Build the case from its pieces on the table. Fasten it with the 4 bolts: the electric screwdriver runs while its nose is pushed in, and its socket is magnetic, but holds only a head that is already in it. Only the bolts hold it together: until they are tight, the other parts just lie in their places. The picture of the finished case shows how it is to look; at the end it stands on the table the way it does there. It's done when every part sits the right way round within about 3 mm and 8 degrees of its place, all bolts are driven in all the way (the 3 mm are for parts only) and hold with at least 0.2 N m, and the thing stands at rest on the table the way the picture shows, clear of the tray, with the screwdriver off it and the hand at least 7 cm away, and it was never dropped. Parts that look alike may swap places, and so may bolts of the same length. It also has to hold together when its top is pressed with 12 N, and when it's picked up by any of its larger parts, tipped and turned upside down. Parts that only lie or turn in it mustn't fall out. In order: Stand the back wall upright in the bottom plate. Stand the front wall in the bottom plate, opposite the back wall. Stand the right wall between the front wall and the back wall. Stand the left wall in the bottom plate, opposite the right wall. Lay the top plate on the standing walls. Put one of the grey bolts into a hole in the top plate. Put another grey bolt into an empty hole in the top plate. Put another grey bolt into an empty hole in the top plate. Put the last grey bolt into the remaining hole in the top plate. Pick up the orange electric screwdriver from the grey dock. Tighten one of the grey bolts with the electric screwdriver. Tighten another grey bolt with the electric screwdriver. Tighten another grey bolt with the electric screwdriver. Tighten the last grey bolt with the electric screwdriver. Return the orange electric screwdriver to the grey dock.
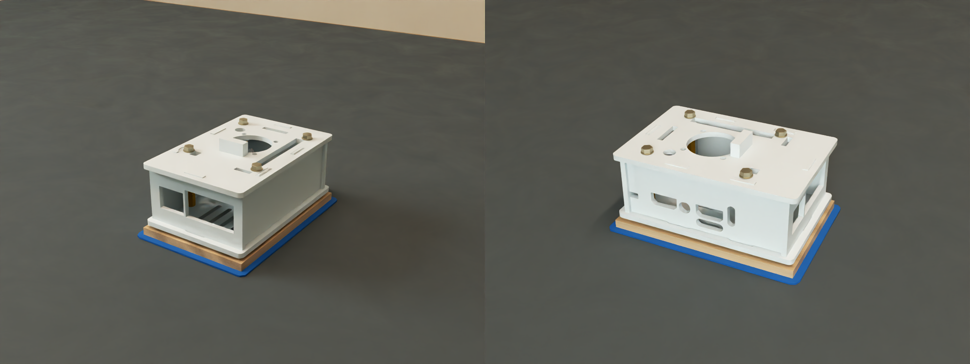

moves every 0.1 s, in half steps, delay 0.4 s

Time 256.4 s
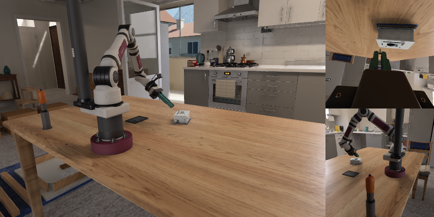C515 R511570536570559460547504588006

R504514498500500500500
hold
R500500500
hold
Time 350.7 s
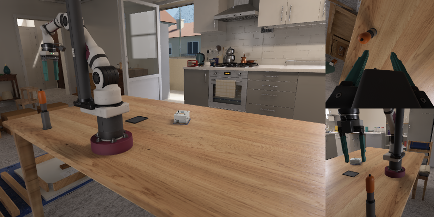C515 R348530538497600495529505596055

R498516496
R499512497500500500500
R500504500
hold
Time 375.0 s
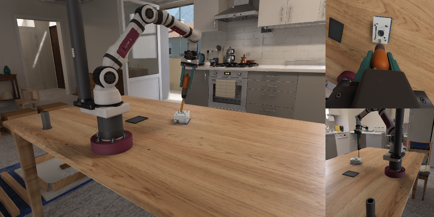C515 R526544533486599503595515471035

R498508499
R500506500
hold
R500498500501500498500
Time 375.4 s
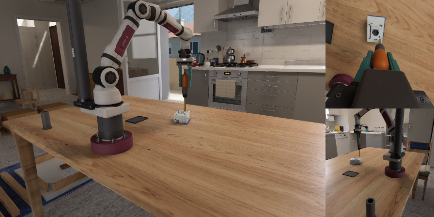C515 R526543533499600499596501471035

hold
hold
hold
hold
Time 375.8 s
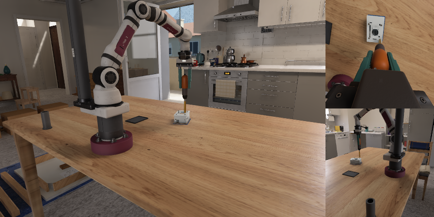C515 R526545533499600499596500471035

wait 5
R500500500
R502504501497500501500
R501508503
R501508503
R500506500
R500504500
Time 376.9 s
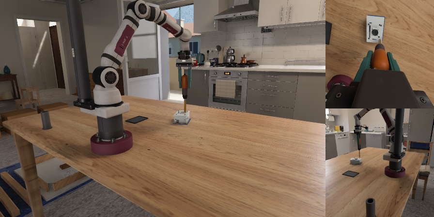C515 R526545533500600499596500471035

R500502500
R500502500
R500504500
R500508500
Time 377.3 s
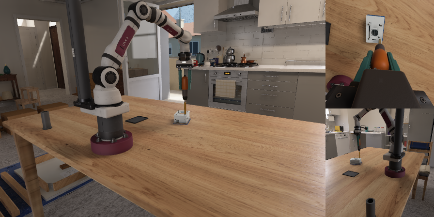C515 R526547533500600498596499471035

R500510500
R500510500
R500512500
hold
hold
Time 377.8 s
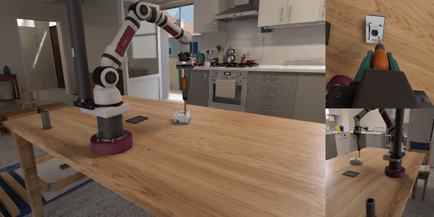C515 R526547533500600498596500471035

hold
hold
hold
hold
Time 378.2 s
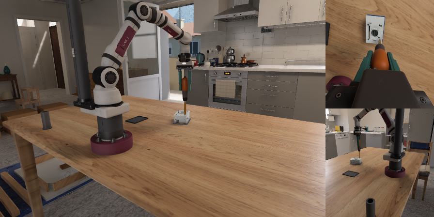C515 R526548533500600498596500471035

hold
R500508500
hold
hold
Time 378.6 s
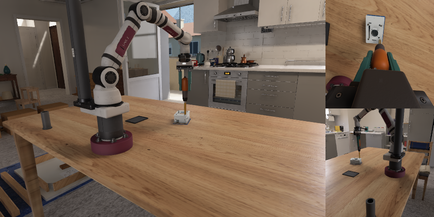C515 R526548533500600498596500471035

R500508500
R500510500
hold
hold
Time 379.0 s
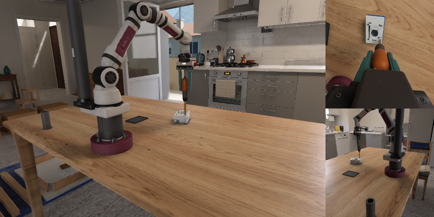C515 R526548533500600498596500471035

hold
hold
R501510498
hold
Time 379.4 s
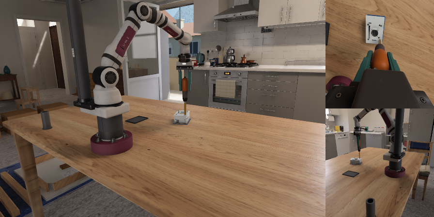C515 R526548533500600498596500471035

R500510500
hold
R498510499
hold
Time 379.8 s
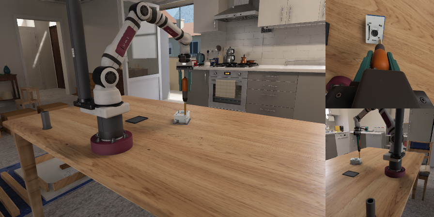C515 R526549533500600498596500471035

hold
hold
hold
hold
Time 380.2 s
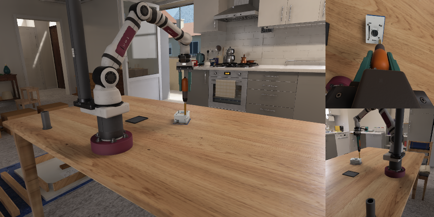C515 R526549533500600498596500471035

R500508500
hold
hold
hold
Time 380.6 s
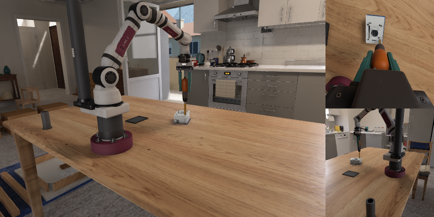C515 R526549533500600498596500471035

hold
hold
hold
hold
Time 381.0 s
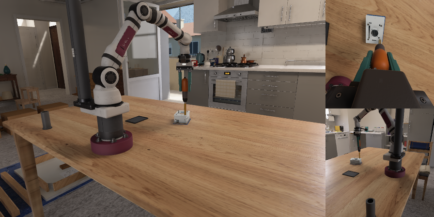C515 R526549533500600498596500471035

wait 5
R493508500498500496500
R479504504494500483500
R467502509490500473500
R462504510489500468500
R462508510489500468500
R464512509490500469500
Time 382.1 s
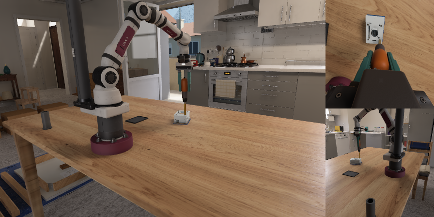C515 R525549534503600497596496471034

R470512508492500474500
R480506507496500484500
R491502504497500494500
R497498501
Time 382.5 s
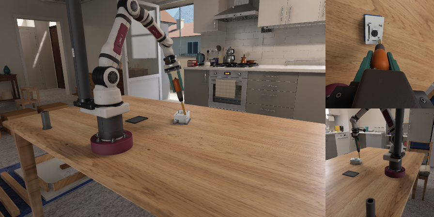C515 R518550536527596490592471472034

R498496499
R498496499
hold
hold
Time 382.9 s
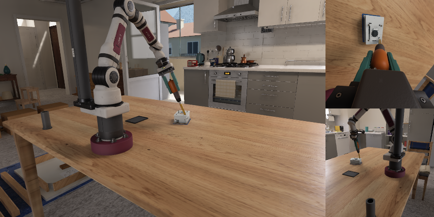C515 R514551537537592486588460473034

hold
hold
hold
hold
R500494500
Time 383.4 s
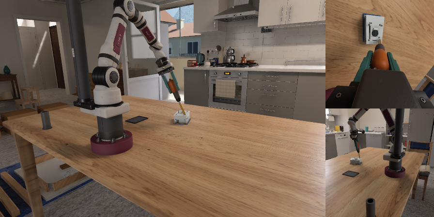C515 R514550537537592486588461473034

R500488500502500504500
R503484499503500506500
R505482499502500508500
R511482502503500511500
R514486508503500511500
R521490512504500514500
R531490518506500517500
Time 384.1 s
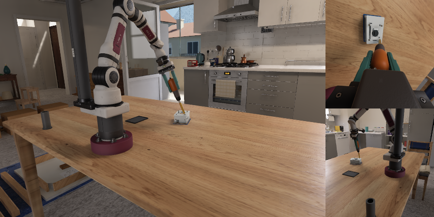C515 R514548537534593488589463473034

R542490524509500521500
R547490530509500524500
R547490530509500524500
R541492526507500520500
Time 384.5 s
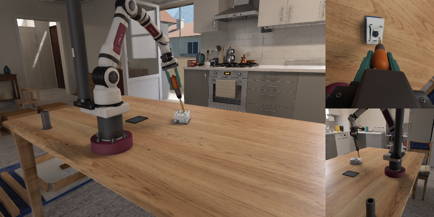C515 R517546538526596489592472472034

R528496519505500515500
R516500512502500508500
R509504505502500504500
R503508502
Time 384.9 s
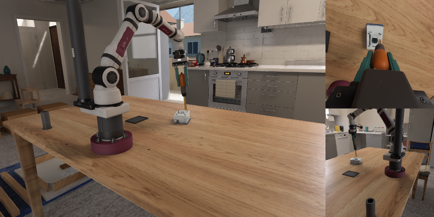C515 R526544544508600495595491471034

R502508501
hold
hold
hold
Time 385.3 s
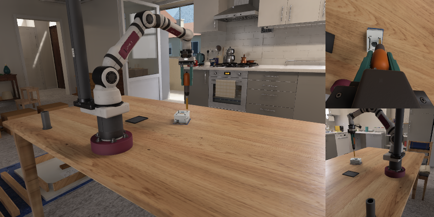C515 R530544547500600498596500471034

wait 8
R499502502
R499506502
R499506502
R501506503
